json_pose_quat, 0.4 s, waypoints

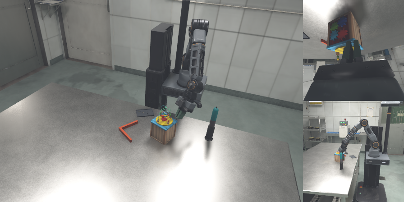R 108 -447 142, -26 -38 -89, 81 -58 1, 6. Base. Camera 270 -1441 872, -27 80 -54, 94 35 5
{"arm": {"position": [0.108, -0.447, 0.142], "rotation": [0.113, 0.864, 0.443, -0.209], "gripper": 0.006}, "base": [0.000, 0.000, 0.000]}

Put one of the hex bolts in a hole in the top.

{"arm": {"position": [0.106, -0.446, 0.131], "gripper": 0.000}}
